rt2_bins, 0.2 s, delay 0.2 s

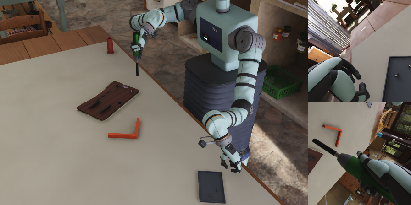R 559 -47 320, 80 -38 -47, 34 93 -17, 0, tips 57 79 66, 17 28 69, 4 21 57. L 447 603 72, 0 0 -100, 36 -93 0, 4, tips 15 -27 90, 15 -52 92, 5 -36 62. Base. Camera 1100 1189 1003, -39 -70 -59, -88 48 0

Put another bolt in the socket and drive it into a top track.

0 126 127 129 128 127 128 255 128 128 128 128 128 128 128 128 128 126 127 130 128 127 128 241 128 128 128 128 128 128 128 128 128 142 132 128
